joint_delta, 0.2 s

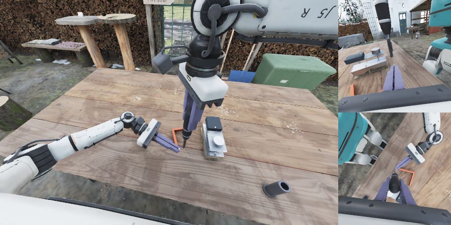R joints 114 17 -93 102 -67 89 -31, 377 -15 306, 0 1 -100, 91 42 0, 33. L joints 36 39 -59 86 -55 65 -93, 382 15 94, -25 -91 -32, -96 27 -1, 2. Torso joints 375. Base. Head 9 47. Camera 149 12 584, 67 11 -73, 16 -99 0

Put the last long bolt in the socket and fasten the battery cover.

R501500501500501501500467 L497493496512491483509501 B500500500 E500500
